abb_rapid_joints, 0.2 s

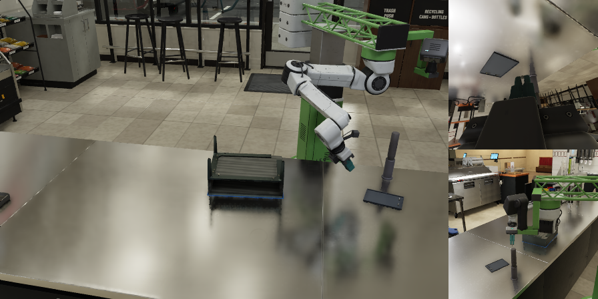R joints 104 99 -105 121 128 -70 87, 577 -241 126, -5 59 -81, -99 -10 -1, 6. Torso joints 356. Base. Camera 1852 -1168 965, -85 26 -45, 30 95 -1
MoveAbsJ [104.4,98.5,-104.9,120.7,127.9,-70.4,86.7], vmax, fine, tool0;
g_MoveTo 5.9;
Set_torso [355.7];
Set_base [0.0,0.0,0.0];

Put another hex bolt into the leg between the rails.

MoveAbsJ [112.1,102.1,-104.4,122.8,125.2,-67.2,89.6], vmax, fine, tool0;
g_MoveTo 0.0;
Set_base [0.1,0.0,0.0];
